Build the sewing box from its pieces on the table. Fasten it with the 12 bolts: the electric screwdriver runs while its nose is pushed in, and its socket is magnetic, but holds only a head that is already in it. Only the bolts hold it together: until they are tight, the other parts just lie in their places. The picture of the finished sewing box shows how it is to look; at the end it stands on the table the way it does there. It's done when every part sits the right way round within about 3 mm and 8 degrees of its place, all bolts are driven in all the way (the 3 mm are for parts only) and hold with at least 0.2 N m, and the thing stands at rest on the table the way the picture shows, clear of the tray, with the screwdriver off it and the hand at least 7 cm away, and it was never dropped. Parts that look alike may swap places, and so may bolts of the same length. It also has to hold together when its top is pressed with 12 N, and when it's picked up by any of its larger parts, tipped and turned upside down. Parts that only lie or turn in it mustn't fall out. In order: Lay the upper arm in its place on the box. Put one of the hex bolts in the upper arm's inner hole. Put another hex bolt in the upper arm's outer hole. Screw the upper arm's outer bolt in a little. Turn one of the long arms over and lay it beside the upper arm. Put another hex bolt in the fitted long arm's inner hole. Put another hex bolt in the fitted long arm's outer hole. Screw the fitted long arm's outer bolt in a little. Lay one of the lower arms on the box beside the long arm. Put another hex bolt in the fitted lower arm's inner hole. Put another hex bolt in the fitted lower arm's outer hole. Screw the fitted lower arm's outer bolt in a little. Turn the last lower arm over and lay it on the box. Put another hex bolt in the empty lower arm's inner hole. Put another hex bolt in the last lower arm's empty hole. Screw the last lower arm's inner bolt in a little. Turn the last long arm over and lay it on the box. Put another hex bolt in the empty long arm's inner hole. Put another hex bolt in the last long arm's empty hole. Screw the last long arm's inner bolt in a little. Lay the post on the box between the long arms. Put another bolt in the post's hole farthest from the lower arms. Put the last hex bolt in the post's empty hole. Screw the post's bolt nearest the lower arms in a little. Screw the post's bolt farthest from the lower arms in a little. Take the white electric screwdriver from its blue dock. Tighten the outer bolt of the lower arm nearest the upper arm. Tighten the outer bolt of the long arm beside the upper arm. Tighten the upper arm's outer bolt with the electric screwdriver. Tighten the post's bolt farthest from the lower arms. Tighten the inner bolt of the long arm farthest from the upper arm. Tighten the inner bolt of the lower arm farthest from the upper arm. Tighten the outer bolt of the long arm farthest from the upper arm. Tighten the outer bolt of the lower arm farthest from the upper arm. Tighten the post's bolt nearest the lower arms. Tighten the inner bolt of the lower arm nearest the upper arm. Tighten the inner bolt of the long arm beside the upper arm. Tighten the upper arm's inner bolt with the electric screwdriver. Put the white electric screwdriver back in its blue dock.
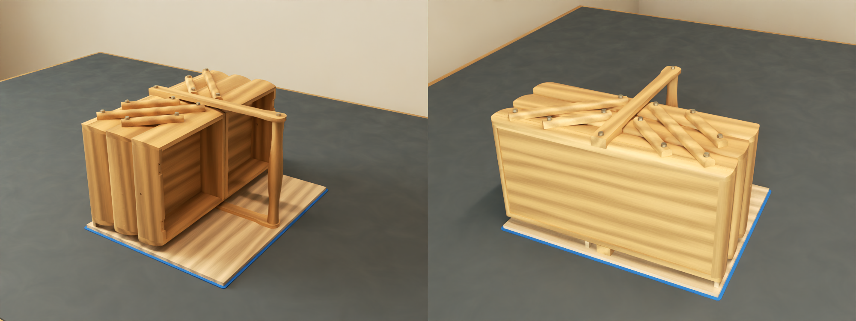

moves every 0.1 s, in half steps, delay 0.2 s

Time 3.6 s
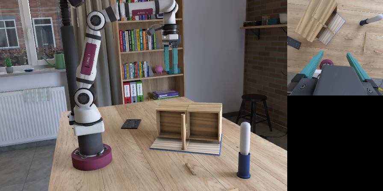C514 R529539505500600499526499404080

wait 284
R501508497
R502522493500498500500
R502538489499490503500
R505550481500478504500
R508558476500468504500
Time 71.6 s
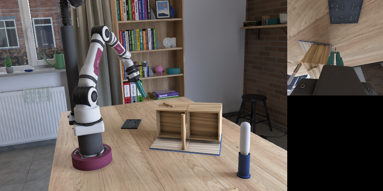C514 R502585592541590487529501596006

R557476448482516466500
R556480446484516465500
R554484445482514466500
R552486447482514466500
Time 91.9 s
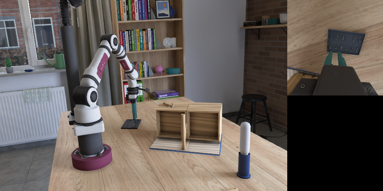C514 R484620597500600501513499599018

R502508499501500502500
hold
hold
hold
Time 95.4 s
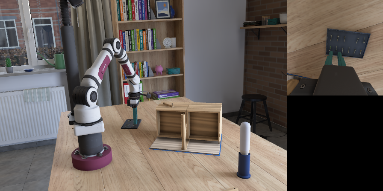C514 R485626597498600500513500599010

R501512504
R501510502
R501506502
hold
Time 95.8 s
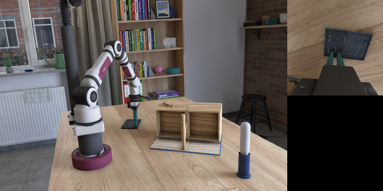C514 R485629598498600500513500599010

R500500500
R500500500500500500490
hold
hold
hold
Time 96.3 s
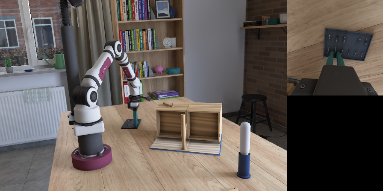C514 R485630598498600500513500599008

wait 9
R500496500499500498500
R503480497499498496500
R510462492495498493500
R524450484487500484500
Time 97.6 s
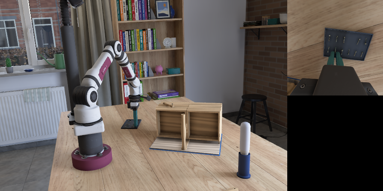C514 R485629598499600500512500599006

R540442480480502476500
R546442480478504470500
R547446482479504468500
R544450481480506465500
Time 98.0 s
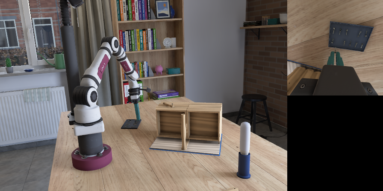C514 R491618595511599491513508599006

R543454477482506464500
R540456476484506463500
R540456476484508463500
R538456477485508463500
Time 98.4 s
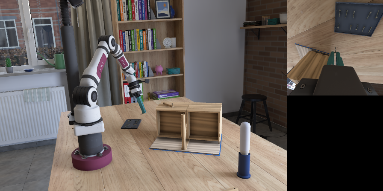C514 R500608590534591478520516597006

R537458479487508462500
R537460479487508462500
R535460480489508461500
R535462480489508461500
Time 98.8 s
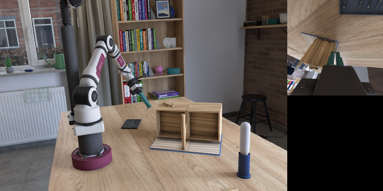C514 R508598586554577467530519594006

R535464480492506462500
R535464480492506462500
R532464479493504460500
R532464479493504460500
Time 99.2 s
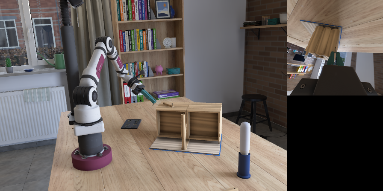C514 R514591582569561460538516591006

R532466477495504461500
R531468479495504461500
R529472480496502463500
R525476482498500467500
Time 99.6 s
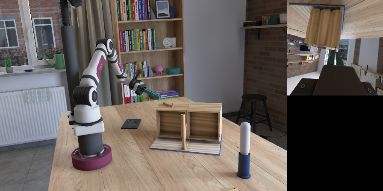C514 R522583577582535456545506589006

R521478483500498472500
R518482486500500483500
R515486490499500492500
R509492494
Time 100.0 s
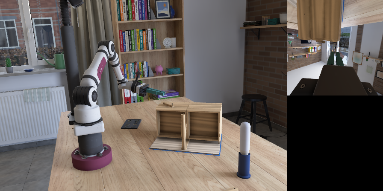C514 R527578573588516456545497589006

hold
hold
R500500500
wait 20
R499500498
R498502484
R494506468
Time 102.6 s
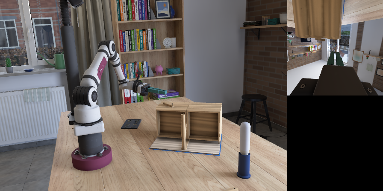C514 R528576572589514456545497589006

R493506460
R493502460
R495502465
R496502474
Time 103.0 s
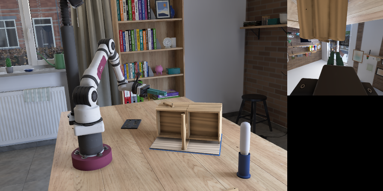C514 R527577567589514456544497590006

R498508484
R498512490
R500512494
R500508494
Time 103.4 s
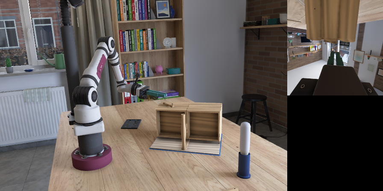C514 R527578561589514456545496589006

R499506496
R499504498
R500504500
R500506500
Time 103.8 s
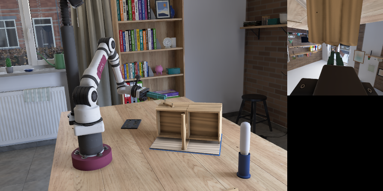C514 R526580560589514456545497589006

R501506502
R501506502
hold
hold
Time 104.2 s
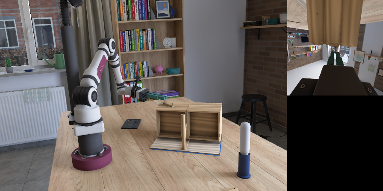C514 R526581560589513456545497589006

hold
hold
hold
hold
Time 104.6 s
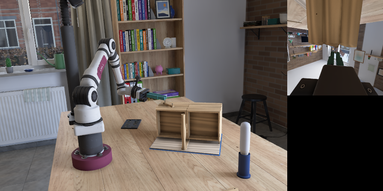C514 R526581560589513456545496589006

R500504500
R500502500
hold
R501502497
hold
R502500499
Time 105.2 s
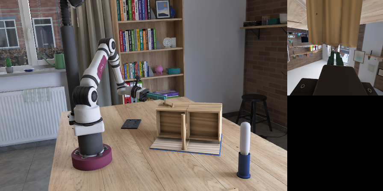C514 R527581560589514456545497589006

R501502502
hold
R499502503
R496500501
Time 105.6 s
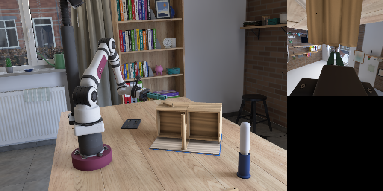C514 R527581560589514456545497589006

hold
R497500499
R499500498
R501500497
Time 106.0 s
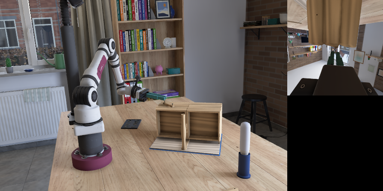C514 R526581560589514456545497589006

R503500497
R503500497
hold
R500502500
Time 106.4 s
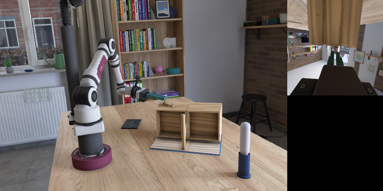C514 R526581560589514456545497589006

hold
hold
hold
hold
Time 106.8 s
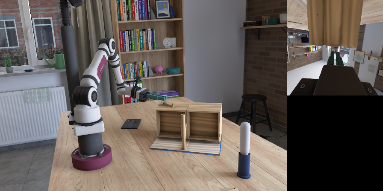C514 R526581560589514456545497589006

hold
R500502500
R500504500
R500506500
R498506501
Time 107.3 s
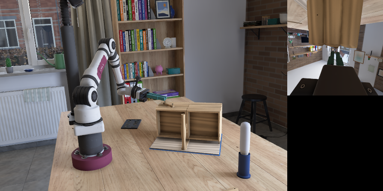C514 R526581560589514456545497589006

R498506501
R499506498
R499506498
R500504500
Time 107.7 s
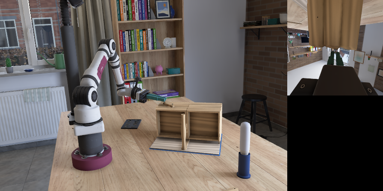C514 R526583560589514456545497589006

hold
R501502502
R499502503
R500504504
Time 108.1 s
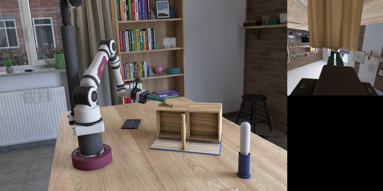C514 R526583560589513456545497589006

R501504502
R500502500
R497502499
R498502501
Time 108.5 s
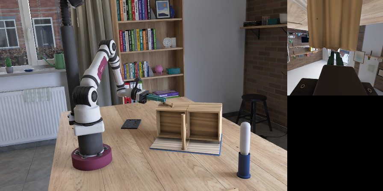C514 R526583560589514456545497589006

hold
R501502502
hold
hold
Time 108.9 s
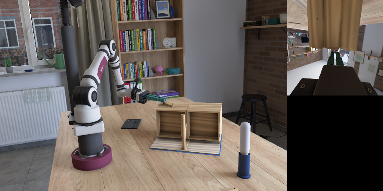C514 R526583560589513456545497589006

hold
hold
hold
hold
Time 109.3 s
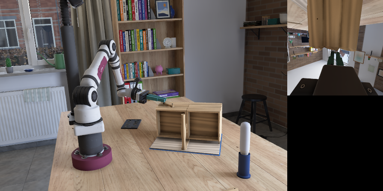C514 R526583560588514455545497589006

R498502501500500500515
R499502503500500500506
R499500503
hold
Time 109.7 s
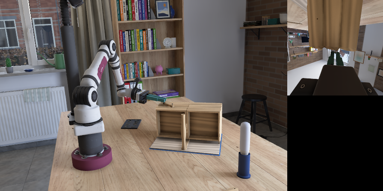C514 R526583560588513455545497589006

hold
R500498500
R500494500
R500486500501502502500
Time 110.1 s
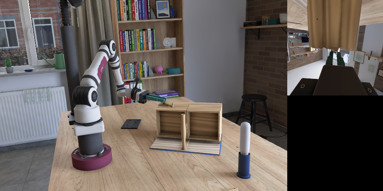C514 R526583560588514455545497589012

R499478498502504506500
R499480498501510514500
R498488501502516523500
R498494501503518529500
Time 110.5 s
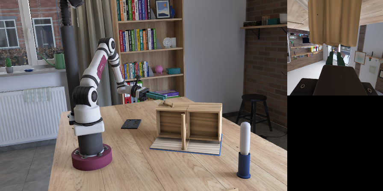C514 R526580560587517454547497588012

R500496500505516530514
R502498499506514532500
R500500500509512533500
R498498501509508535500
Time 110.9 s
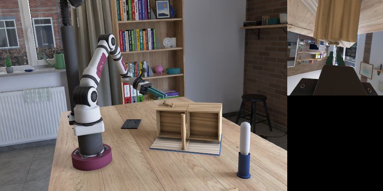C514 R526579560577533445557505582012

R499498503511506534500
R501498502511504534500
R501498502513504534500
R500498500515502533500
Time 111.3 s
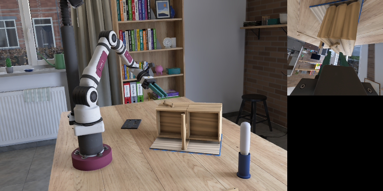C514 R525579561560557443560516579026

R499500498515498533500
R499500498515496533500
R500500500517496532500
R501500502519494531500
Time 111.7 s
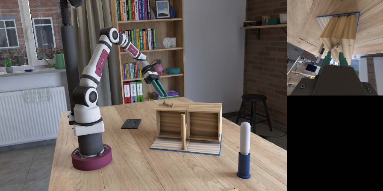C514 R525578560543575450555522580026

R501500502520492529500
R501502502522490528500
R501502502524490527500
R501500502523490525500
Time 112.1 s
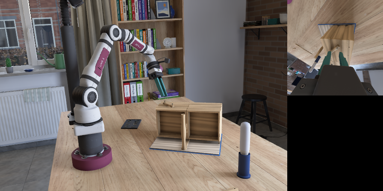C514 R525578561527589463546522586026

R500500500524488523500
R497502499526488522500
R497502499527488520500
R500502500524490517500
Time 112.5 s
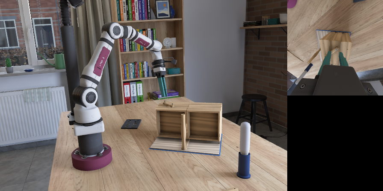C514 R525579561512597481535514592026

R500502500520490514500
R500506500514494509500
R500512500508494503500
R500510500503482501500
